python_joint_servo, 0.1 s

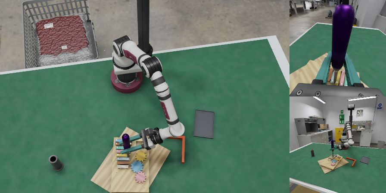R joints -20 54 85 -96 104 -71, 443 -68 163, 3 -94 -35, -100 -3 0, 30. Camera 978 -49 1504, -50 7 -87, 16 99 -1
arm.servo_j([-0.351, 0.944, 1.490, -1.676, 1.810, -1.238])
arm.gripper.move(0.030)

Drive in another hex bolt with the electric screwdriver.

arm.servo_j([-0.358, 0.943, 1.500, -1.664, 1.828, -1.230])
arm.gripper.move(0.000)
